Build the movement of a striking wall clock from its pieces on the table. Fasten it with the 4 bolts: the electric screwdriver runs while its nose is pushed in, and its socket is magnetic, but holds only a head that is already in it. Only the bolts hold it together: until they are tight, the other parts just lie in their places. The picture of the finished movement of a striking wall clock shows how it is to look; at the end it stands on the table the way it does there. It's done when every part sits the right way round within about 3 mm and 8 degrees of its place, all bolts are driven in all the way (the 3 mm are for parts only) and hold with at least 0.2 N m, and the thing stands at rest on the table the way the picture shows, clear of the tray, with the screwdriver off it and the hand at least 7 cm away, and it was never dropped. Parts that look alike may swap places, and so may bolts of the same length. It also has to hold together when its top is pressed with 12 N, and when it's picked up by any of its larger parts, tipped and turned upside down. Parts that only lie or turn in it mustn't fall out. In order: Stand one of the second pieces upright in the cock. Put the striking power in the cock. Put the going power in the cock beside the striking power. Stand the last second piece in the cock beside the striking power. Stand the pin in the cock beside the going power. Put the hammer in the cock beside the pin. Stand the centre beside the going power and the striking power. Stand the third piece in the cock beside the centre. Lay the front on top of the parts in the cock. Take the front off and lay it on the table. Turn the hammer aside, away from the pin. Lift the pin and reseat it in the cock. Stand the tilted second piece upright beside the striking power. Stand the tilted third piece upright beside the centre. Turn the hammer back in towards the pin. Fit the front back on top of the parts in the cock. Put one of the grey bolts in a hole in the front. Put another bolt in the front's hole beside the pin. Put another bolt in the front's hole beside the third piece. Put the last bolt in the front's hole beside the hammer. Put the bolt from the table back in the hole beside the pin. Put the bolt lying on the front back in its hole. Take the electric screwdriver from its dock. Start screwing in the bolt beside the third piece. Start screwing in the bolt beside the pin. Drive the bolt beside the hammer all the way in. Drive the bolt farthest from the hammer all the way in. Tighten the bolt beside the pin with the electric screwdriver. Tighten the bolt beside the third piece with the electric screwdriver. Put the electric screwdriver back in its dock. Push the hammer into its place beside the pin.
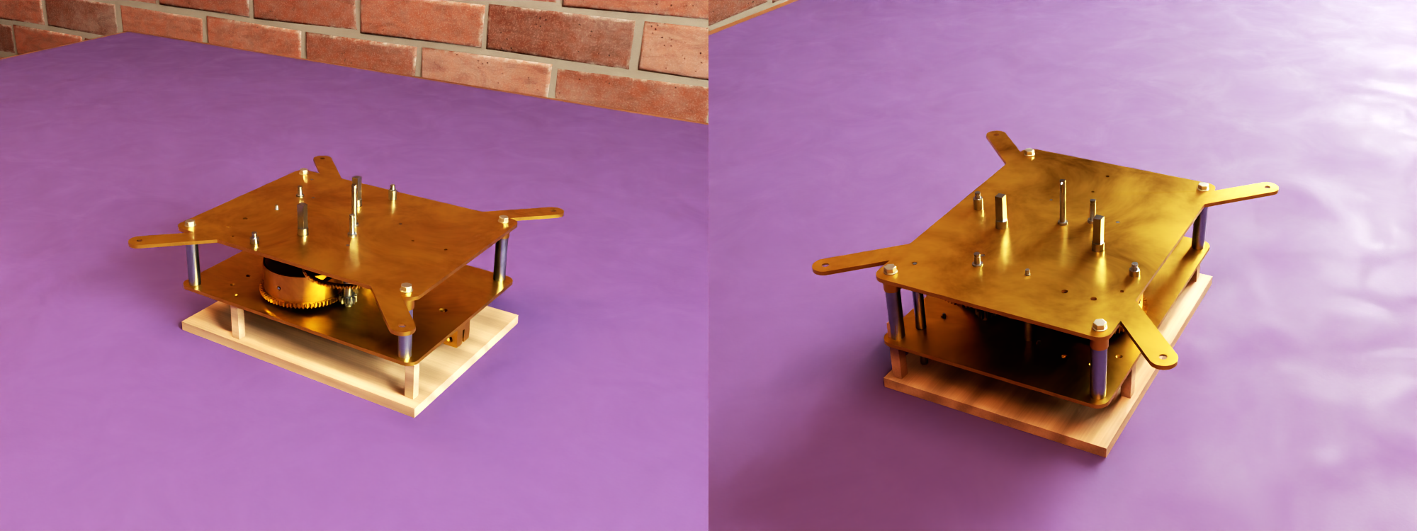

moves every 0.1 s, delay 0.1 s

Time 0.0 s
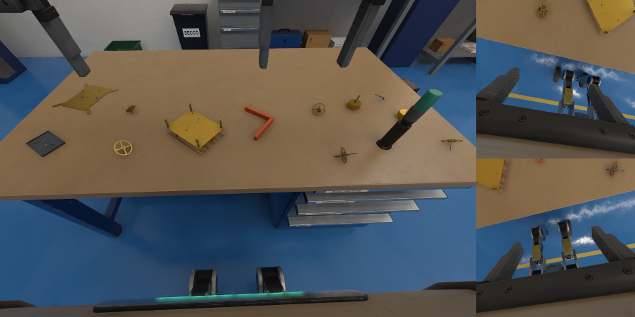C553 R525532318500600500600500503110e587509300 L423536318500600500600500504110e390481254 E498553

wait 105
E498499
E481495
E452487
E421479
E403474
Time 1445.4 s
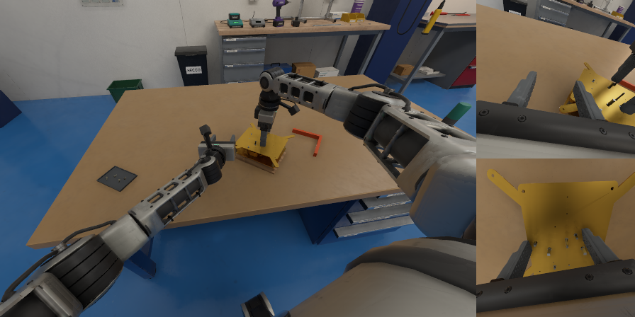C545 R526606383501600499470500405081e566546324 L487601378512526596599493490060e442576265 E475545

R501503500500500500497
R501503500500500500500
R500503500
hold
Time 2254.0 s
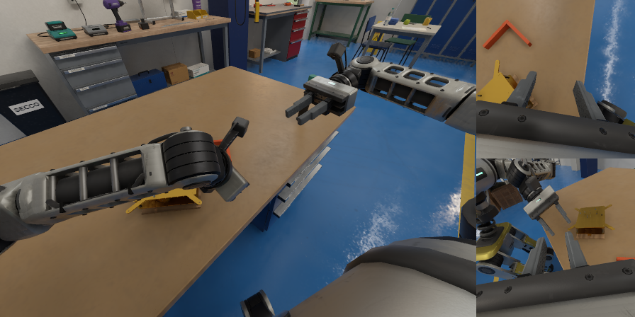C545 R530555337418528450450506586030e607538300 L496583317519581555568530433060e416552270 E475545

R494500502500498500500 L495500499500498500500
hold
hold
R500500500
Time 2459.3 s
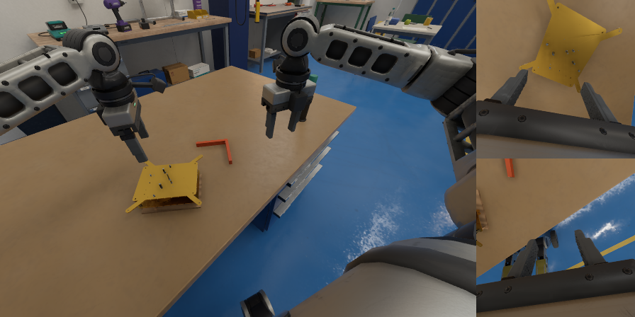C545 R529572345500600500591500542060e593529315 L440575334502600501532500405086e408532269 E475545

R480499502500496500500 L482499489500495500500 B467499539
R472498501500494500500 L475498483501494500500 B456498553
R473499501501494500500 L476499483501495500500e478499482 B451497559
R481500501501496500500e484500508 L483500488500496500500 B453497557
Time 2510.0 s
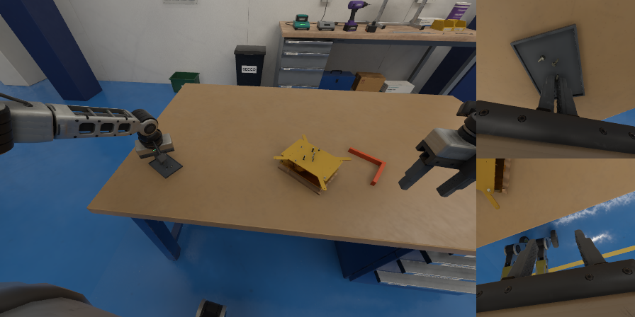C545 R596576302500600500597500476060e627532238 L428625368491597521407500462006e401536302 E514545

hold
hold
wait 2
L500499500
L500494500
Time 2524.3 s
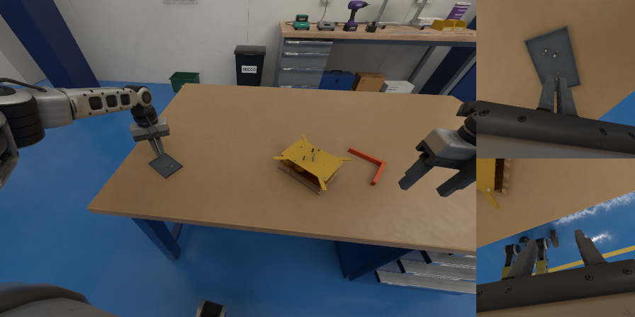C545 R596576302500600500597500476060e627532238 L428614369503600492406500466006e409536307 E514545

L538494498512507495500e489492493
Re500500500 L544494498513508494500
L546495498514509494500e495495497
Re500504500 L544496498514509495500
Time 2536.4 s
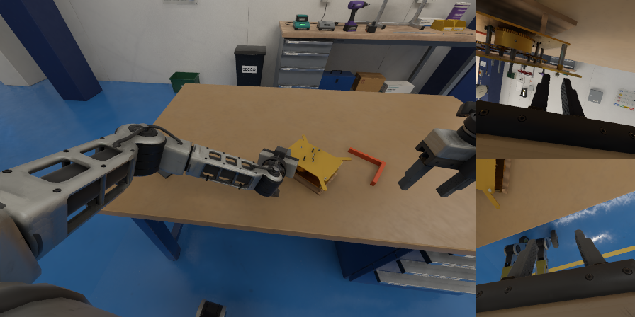C545 R596576302500600500597500476060e627533238 L541603363542531585410500544019e453557312 E514545

L495477489
L494478488
L496485492
L498493497
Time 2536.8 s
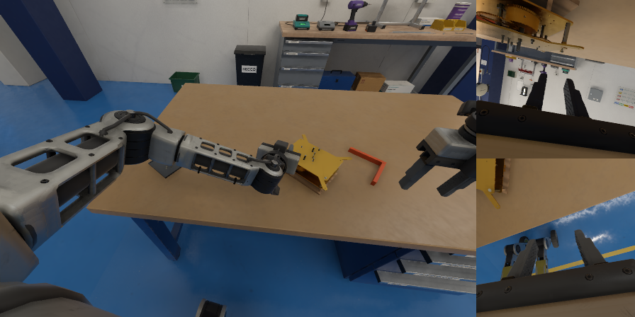C545 R596576302500600500597500476060e627532238 L539593358542531585410500544028e449551314 E514545

L500499500
hold
hold
hold
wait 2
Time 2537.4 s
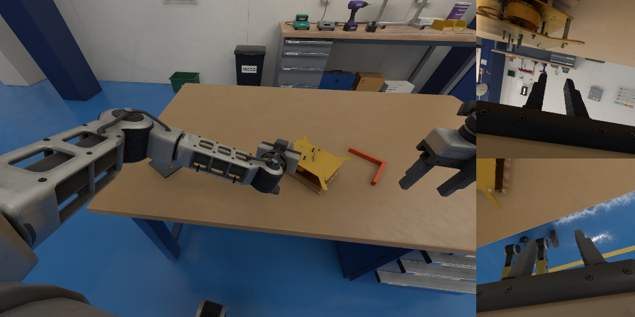C545 R596576302500600500597500476060e627532238 L539593358542531585410500544028e448550315 E514545

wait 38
L495502500497499498500
L486504501492497495500
L478505501488496493503
L473505501486495492500
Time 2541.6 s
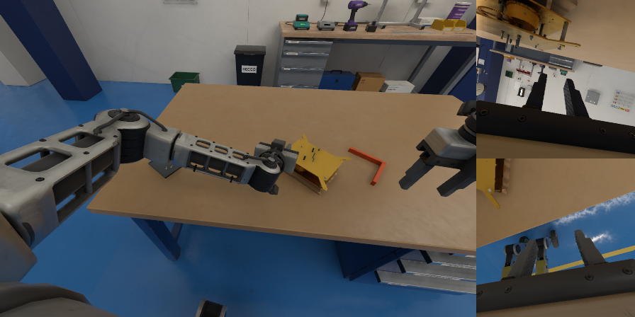C545 R596576302500600500597500476060e627532238 L536594358541535584409506542028e445551315 E514545

L472505501485493492495
L471505502485492492500
L471506501485492492500
L472506501485492493500
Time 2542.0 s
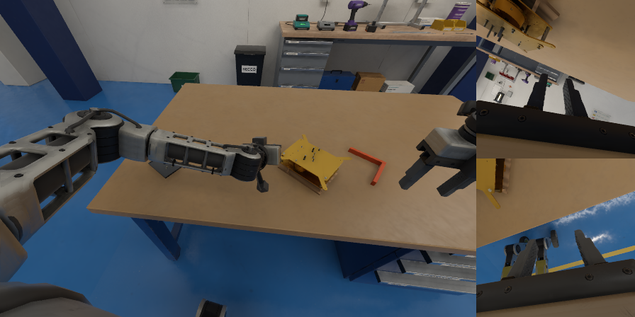C545 R596576302500600500597500476060e627532238 L524596359538548579408525529026e433550313 E514545

L473506501485492493500
L473507502486491493500
L472507502486490493500e479493494
L472507501486490494503
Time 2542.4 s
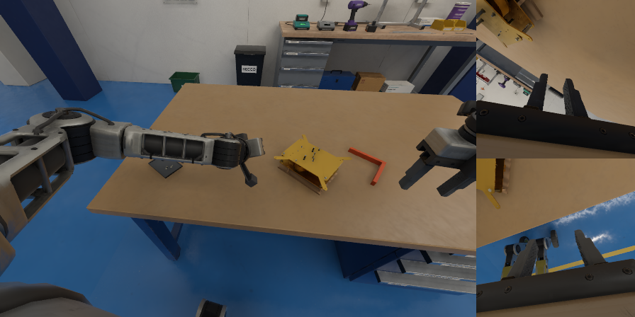C545 R596576302500600500597500476060e627532238 L512599359535560572409540510026e423549311 E514545

L472506501486490494500
L473505501486489494500
L472505502486489495497
L471505502486488495500
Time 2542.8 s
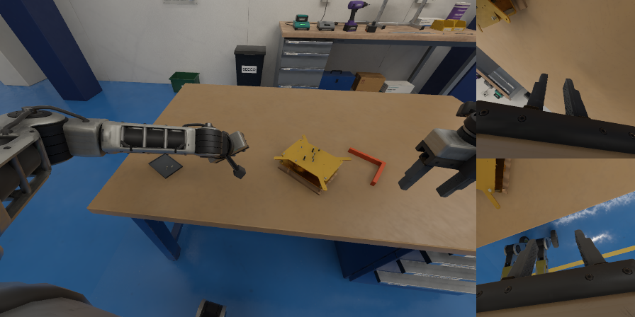C545 R596576302500600500597500476060e627533238 L499602360530572563414548487029e414547308 E514545

L471505501487488496500
L471505500487488496500
L471504500487487497500
L470505500487487497500
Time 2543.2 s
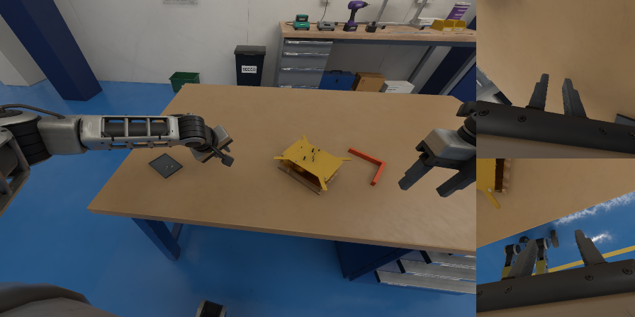C545 R596576302500600500597500476060e627533238 L487604360526581552422549462023e407544304 E514545

L471505501488486497500
L471504501488486498500
L472504500488486499503
L472504501488486499500
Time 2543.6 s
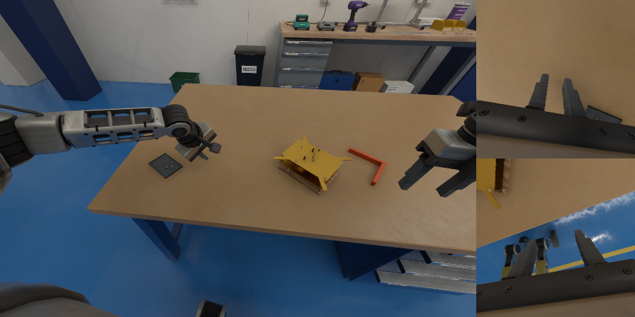C545 R596576302500600500597500476060e627533238 L474606360520589540434543438023e402543301 E514545

L472505500488486499495
L472505499489485500500
L472506499489485500500
L471506501489485501500
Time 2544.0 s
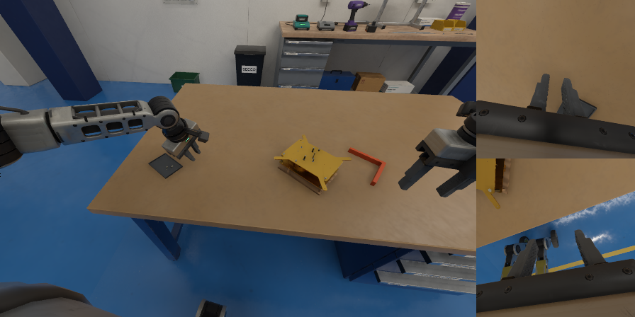C545 R596576302500600500597500476060e627533238 L461608360513595528451531418021e400542299 E514545

L471507502490485502500e499496500
L474506501490485502500
L474505500490484502503
L473506500490484503500
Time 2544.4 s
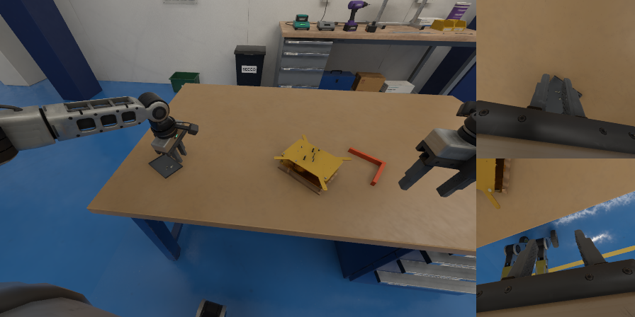C545 R596576302500600500597500476060e627533238 L449610360507599514471516406021e399541299 E514545

L473505501491486503497
L476503501493487503500
L483502500495491503500
hold
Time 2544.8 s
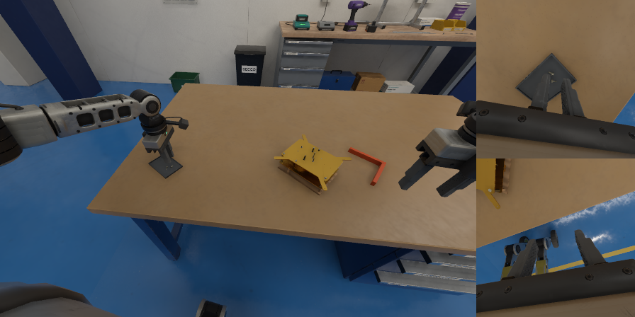C545 R596576302500600500597500476060e627533238 L438612360501600502493502400019e400541300 E514545

hold
L500500501500500500500
hold
L500500500
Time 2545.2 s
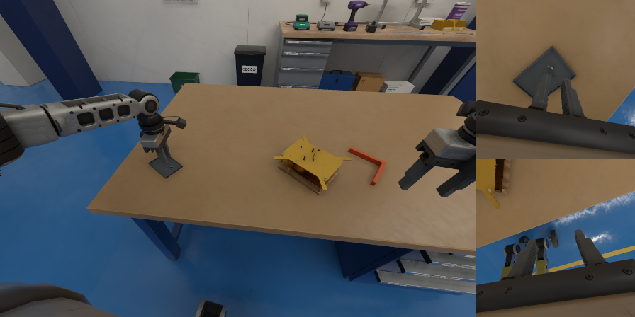C545 R596576302500600500597500476060e627533238 L436613360500600500496500400019e400541300 E514545

hold
hold
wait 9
L498506500
L495516501
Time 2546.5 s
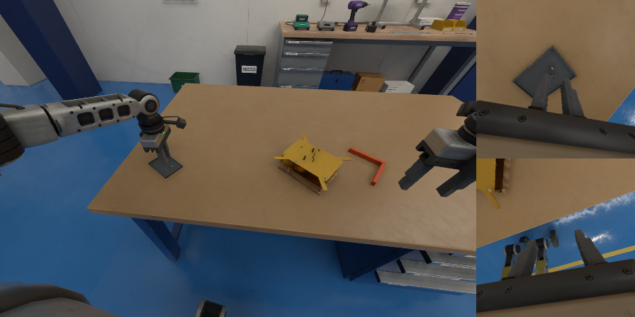C545 R596576302500600500597500476060e627533238 L436613360500600500496500400019e400541300 E514545

L494522501500501500500
L493522501
L494518500
L497512500
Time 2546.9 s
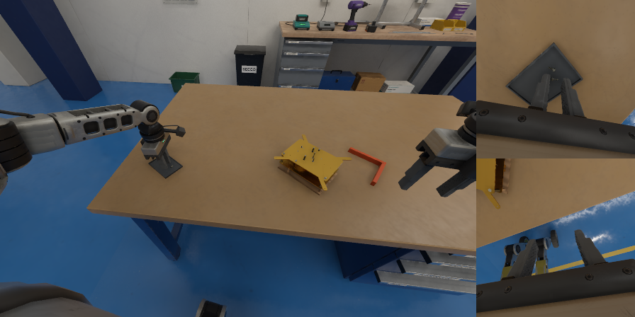C545 R596576302500600500597500476060e627533238 L433622361500600500495500400019e401545300 E514545

L500507500
L500505501
L500504500
hold
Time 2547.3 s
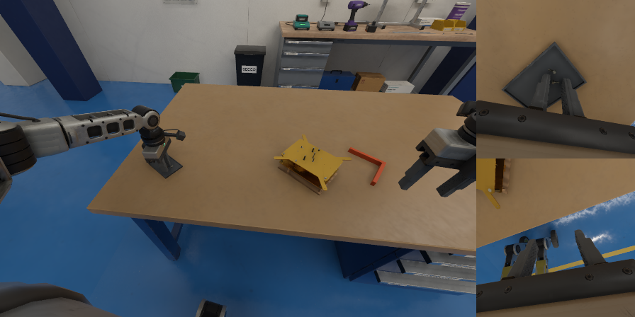C545 R596576302500600500597500476060e627533238 L433625361500600500495500400019e402546300 E514545

hold
L500500500500501500481
hold
hold
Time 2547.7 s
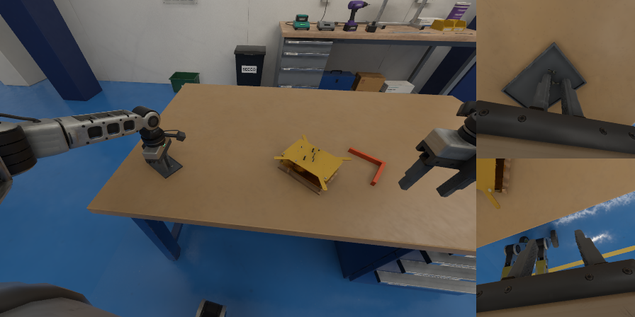C545 R596576302500600500597500476060e627533238 L433625361500600500494500400011e402547300 E514545

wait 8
L499497500
L498493501
L496491502500499500500
L491493505
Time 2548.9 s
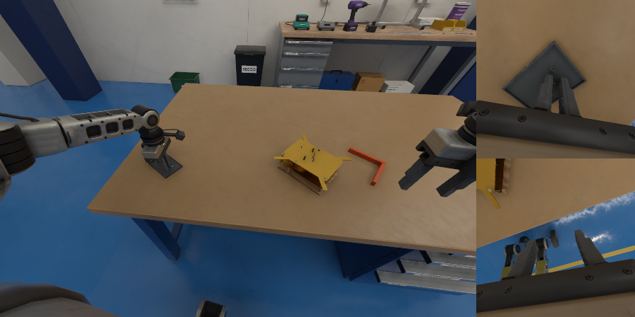C545 R596576302500600500597500476060e627533238 L432624361500600500494500400011e402546300 E514545

L489498506500499500500
L492503504
L496506501
L499507500
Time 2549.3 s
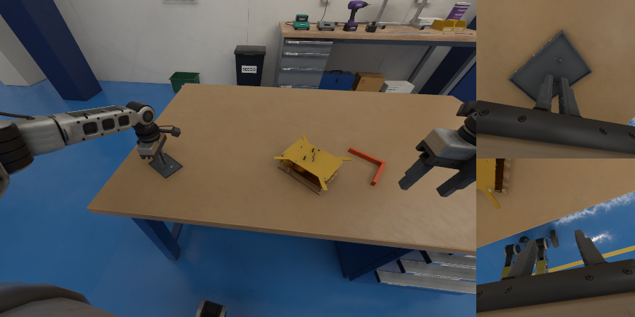C545 R596576302500600500597500476060e627533238 L429623363500600500495500400011e401546300 E514545

L500506500
hold
hold
hold
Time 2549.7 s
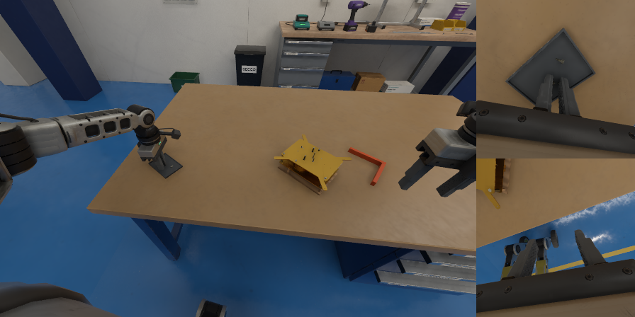C545 R596576302500600500597500476060e627533238 L428625363500600500496500400011e402547300 E514545

hold
L500500500500499500500
L500500500500499500515
L500500500500500500508
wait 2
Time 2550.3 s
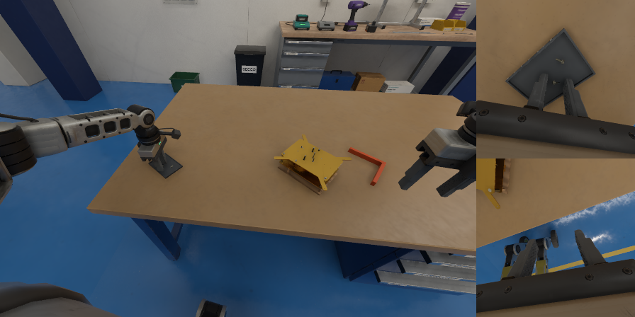C545 R596576302500600500597500476060e627533238 L428625363500600500496500400019e402547300 E514545

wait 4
L500498500
L500493500e498493501
L501486500
L504480500
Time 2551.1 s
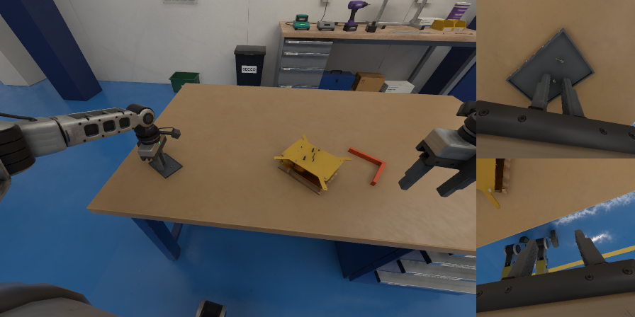C545 R596576302500600500597500476060e627532238 L428623363500600500496500400019e402545300 E514545

L506477501
L506479500
L505483499
L502491499
